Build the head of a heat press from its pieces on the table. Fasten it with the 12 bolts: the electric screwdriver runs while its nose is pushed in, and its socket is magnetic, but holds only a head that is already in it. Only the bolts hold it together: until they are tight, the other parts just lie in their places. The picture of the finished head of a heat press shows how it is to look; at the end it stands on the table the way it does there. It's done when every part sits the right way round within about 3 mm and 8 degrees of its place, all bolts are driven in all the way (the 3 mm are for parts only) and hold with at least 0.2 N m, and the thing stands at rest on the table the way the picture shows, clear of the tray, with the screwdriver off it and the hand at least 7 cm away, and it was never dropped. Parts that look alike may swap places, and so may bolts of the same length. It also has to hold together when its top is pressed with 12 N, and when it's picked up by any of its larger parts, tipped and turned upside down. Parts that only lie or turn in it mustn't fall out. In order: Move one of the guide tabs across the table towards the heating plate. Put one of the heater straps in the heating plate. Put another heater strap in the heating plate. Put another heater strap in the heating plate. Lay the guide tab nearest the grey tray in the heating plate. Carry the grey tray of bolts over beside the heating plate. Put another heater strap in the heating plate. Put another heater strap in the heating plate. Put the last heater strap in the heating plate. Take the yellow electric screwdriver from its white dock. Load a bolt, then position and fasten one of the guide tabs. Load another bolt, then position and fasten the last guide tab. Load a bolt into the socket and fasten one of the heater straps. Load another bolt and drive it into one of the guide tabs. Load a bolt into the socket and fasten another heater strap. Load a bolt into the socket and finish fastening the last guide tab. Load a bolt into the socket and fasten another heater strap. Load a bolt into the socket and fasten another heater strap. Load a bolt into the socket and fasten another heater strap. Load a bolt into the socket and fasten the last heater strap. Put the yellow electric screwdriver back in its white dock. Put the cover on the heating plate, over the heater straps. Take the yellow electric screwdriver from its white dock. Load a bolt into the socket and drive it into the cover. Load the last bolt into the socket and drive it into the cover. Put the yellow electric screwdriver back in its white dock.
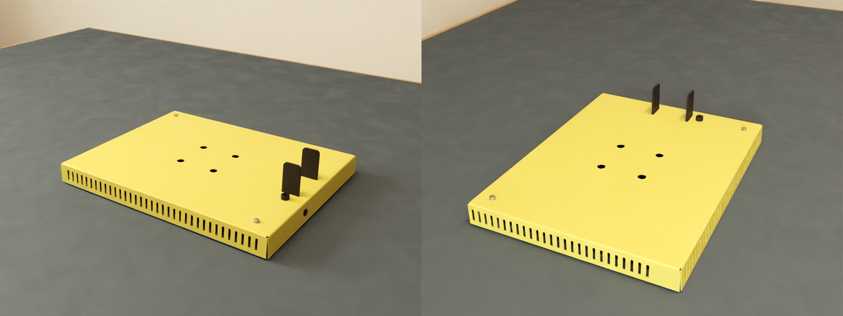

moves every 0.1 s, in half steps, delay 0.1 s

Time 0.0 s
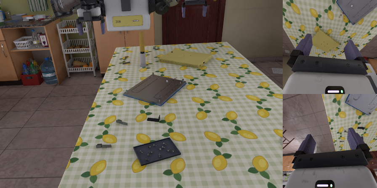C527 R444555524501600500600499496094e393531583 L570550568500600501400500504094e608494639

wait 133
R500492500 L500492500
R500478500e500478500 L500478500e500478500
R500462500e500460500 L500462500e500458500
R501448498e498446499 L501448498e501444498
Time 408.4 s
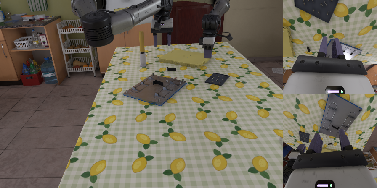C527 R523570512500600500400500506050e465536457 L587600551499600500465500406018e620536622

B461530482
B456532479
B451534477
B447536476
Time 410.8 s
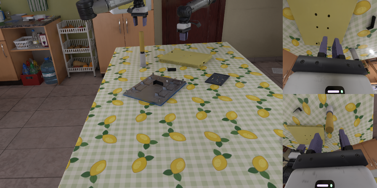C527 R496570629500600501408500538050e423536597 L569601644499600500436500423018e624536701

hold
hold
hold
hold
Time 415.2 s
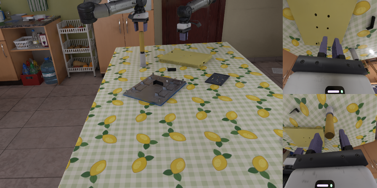C527 R497580630500600501408499538050e423542599 L569600644499600500436500423018e624536701

R500550500
R502546501
R502538501
R500526500
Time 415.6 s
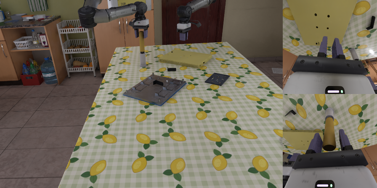C527 R497590630500600501408499538050e422548600 L569600644499600500436500423018e624536701

R500516500
hold
hold
R500498500500500500460
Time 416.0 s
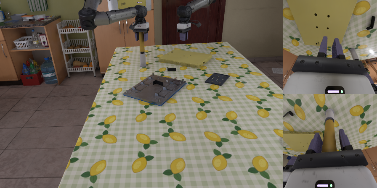C527 R497594630500600501408499538050e422550601 L569600644499600500436500423018e624536701

R500498500500500500460
R500500500500500500460
hold
R500500500500500500460
R500500500500500500465
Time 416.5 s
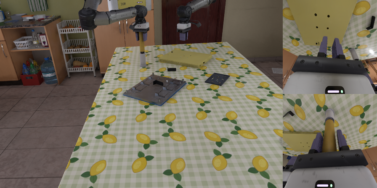C527 R497594630500600501408500538035e422550601 L569600644499600500436500423018e624536701

hold
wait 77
R500496500 L501502498500498500506
R500488500 L505506491501496503500
R499472502 L511514481501492505500
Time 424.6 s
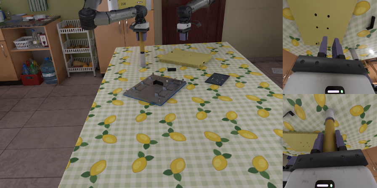C527 R497594630500600501408500538031e422550601 L569601644499600500436500423018e624536701

R500448500 L521526466503486511500
R500430500 L530538450504478516500
R501416498 L541552436506470520500
R501414498 L546562427510466522500
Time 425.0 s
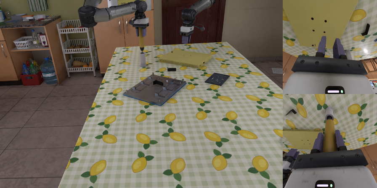C527 R497585630500600501408499538031e423545599 L573606638491600502444497417024e624538700

R504418498e510434487 L548564424512466523500
R503432495e506426487 L543558428511468521500
R503450490500498500500 L537550438510472518500
R505470480500494500500 L527540451508478514500
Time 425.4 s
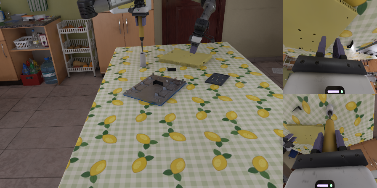C527 R498568630500600501408500538031e424532597 L583618623475597506466497406024e619545692

R514480462500488500500 L518526466505486510500
R522486441500482500500 L511516478504492505500
R529486422500478500500
R532484409498474499500
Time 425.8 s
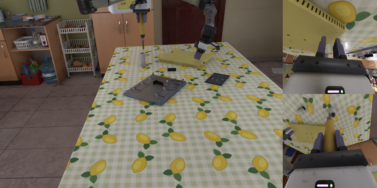C527 R500564624499600501405499532031e424528596 L587624615466594507477499403024e615550685

R533484403498470499500
R536486402498470499500
R537484401498470499500 L501500498
R535484407498472499500e532478501
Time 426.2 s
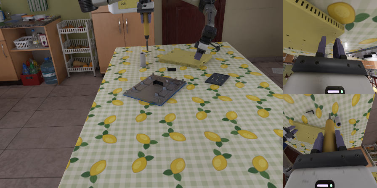C527 R506561605499600501401499513031e427526596 L587625615466594508478500403024e614550685

R529484422500478500500
R521486442500484500500
R512490461498488499500
R507494476498492499500
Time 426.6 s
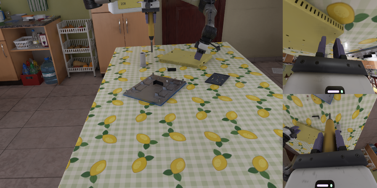C527 R513558586499600501400499494031e433522596 L587625614466594508478500403024e614550685

hold
hold
R500498500
hold
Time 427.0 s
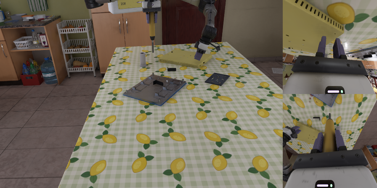C527 R514558583500600501400500491031e434522597 L587625614466594508478500403024e614550685

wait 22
B503499501
B510497504
B522493508
B534489513
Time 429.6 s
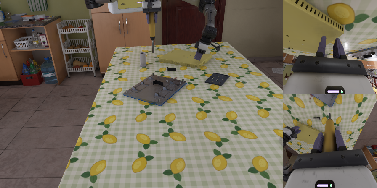C527 R515558583500600501400500490031e435522595 L587625614466594508478500402024e614550684

B544485516
B552482519
B558480522
B561477524
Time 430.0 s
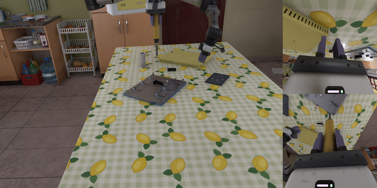C527 R520558566500600501401500486031e440522575 L591625601466594506482500402024e615550672

B562475525
B562475524
B558475523
B553475521
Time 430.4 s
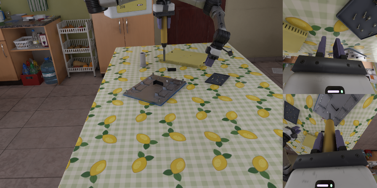C527 R529558541499600500402500479031e449522545 L598625581465594503489500401024e617550654

B545478518
B537482515
B527487511
B516491507
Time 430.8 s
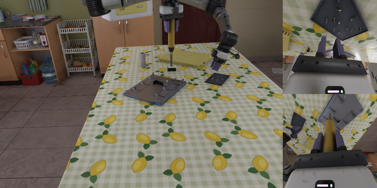C527 R536558522499600500403500474031e455522522 L602625565465594501495500400024e617550640

hold
hold
hold
hold
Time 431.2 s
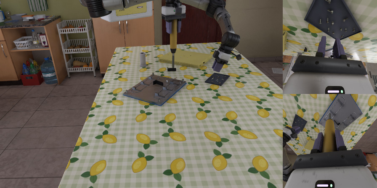C527 R537558519499600500404500473031e457522517 L603625563465594501496500400024e617550637

hold
hold
hold
hold
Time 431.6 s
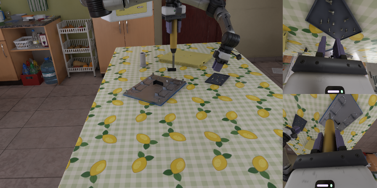C527 R537558519500600500404500473031e457522517 L603625563465594501496500400024e617550638

hold
hold
hold
hold
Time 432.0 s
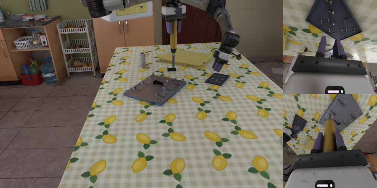C527 R538558519500600500404500473031e457522517 L603625563465594501496500400024e617550637

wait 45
L500502500
R499498497 L501508498
R498498496 L501516498
L499524497
L498526496
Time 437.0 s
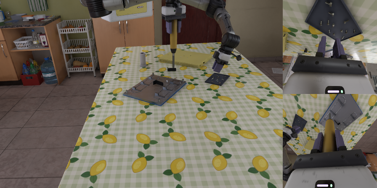C527 R537558519500600500404500473031e456522517 L603626563465594501496500400024e617551637

L499522497
L500514500
hold
hold
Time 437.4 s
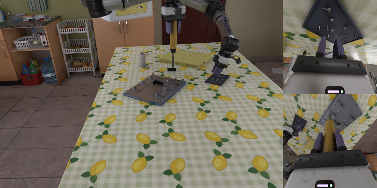C527 R537558518500600500404500473031e456522517 L603631562465594501496500400024e615553636

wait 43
L501500498500500500485
L501504498500496500500
L501506498500494500500
L501508498500492500500
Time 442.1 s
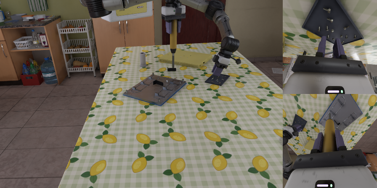C527 R537558519500600500404500473031e456522517 L603631562465594501497500400024e615553636

L500508496500492500500
L499510497500494500500
L499510497500496500500
L498510499
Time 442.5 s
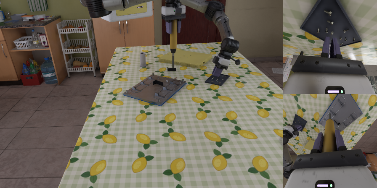C527 R537558519500600500404500473031e456522517 L603633562465594499502500400007e615554636

L498508499
L500508500
L500508500
L501506498
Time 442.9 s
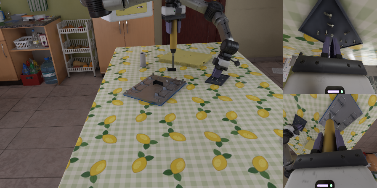C527 R537558519500600500404500473031e456522517 L603635562465594499503500400007e614556635

L501506498
hold
L500502500
L500504500500500500493
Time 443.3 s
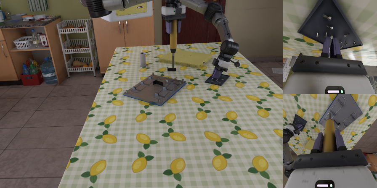C527 R537558519500600500404500473031e456522517 L603636562465594499503500400007e614556635

hold
hold
hold
hold
hold
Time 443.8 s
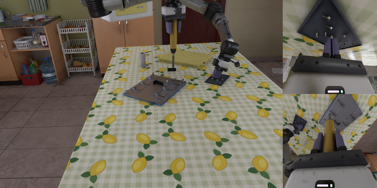C527 R537558518500600500404500473031e456522517 L603636561465594499503500400002e614556635

hold
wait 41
L499502502
L499498502
L499490502
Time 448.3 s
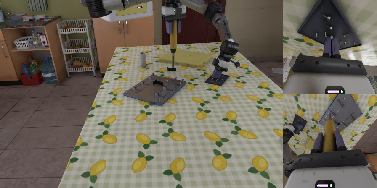C527 R537558518500600500404500473031e456522517 L603636562465594499503500400002e614556635

L500480500
L499472497497502501500
R504498500 L492474493492512502500
R510498503 L484482488485526505500
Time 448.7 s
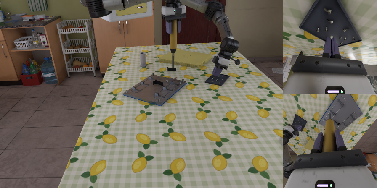C527 R537558518500600500404500473031e456522517 L603632561465594498502499400002e615555636

R522496511 L475486483476542509500
R537494520 L466484475468556511500e497502493
R560492532 L460480469456568511500
R575494538 L456478464447576510500
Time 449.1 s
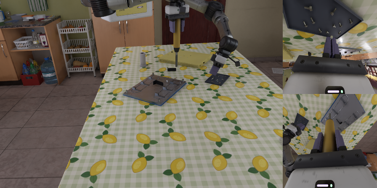C527 R543557522499600501404500473031e461522519 L597628557458590493470479407002e615555636

R577498542 L453480465442580507500
R568504539 L451478466439578505500
R551514528 L451478466435576503500
R535522519 L453478465433576502500
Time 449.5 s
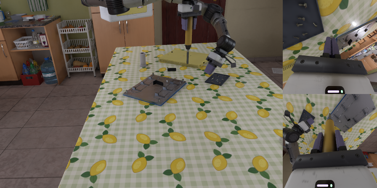C527 R558558530499600501404500473031e476521526 L587624550447583483430446453002e613558635

R518520509 L452480464431574498500e486520492
R507512504 L450480463428570496500
L450478463424566494500
L452476464424564491500
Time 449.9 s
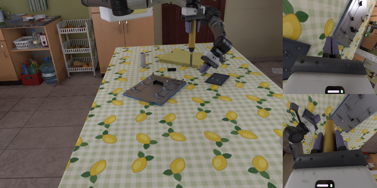C527 R561562532500600500404500473031e480523529 L577620542436573474423441524002e610563633

L454476468423560488500
R501498498 L455478470425556489500
L462482474433546490500e481522493
L470484477445534490500
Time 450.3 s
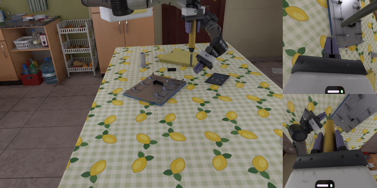C527 R561562531500600500404500473031e480523529 L568615536428561466442475577002e605570632

R500498500 L480488483461522491500
L487492490475514494500
L496496495488508497500
hold
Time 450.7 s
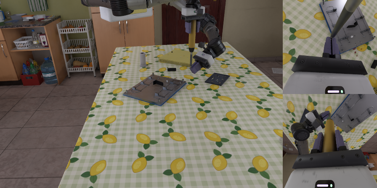C527 R561562532500600500404500473031e480523529 L564613533426556462454499589002e602572631

hold
hold
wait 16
R500502500
R500504500
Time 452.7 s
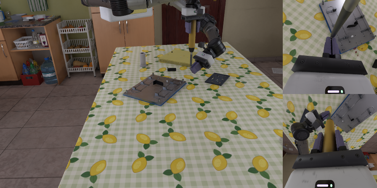C527 R561562532500600500404500473031e480523529 L564613533426556462454500589002e602573631

R501506498
R501506498
hold
R500502500
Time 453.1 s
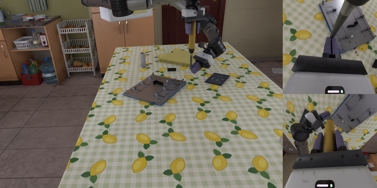C527 R561563531500600501404500473031e480524529 L564613533426556462454500589002e602573631

L500498500
hold
hold
hold
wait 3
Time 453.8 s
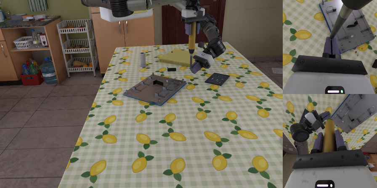C527 R561564531500600500404500473031e480524529 L564613533426556462454500589002e602573631

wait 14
R500500500
R500502500
R500502500500510500500
R500502500500520500500
R501502498500526500500e500496500
R503500499500528500500
